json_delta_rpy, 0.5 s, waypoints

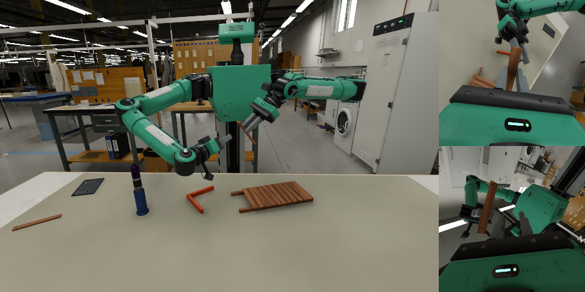R 490 -185 259, -57 81 13, -74 -45 -50, 32. L 519 -109 303, 1 -74 -67, -94 -23 25, 20. Base. Camera 1268 -374 515, -92 19 -33, 22 98 -4

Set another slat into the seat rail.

{"right": {"position": {"x": -0.1, "y": -40.2, "z": -3.3}, "rotation": {"roll": -23.8, "pitch": -31.2, "yaw": 21.9}}, "left": {"position": {"x": 29.3, "y": -12.8, "z": -99.3}, "rotation": {"roll": 25.0, "pitch": 12.9, "yaw": 29.8}, "grip": 0.00}}
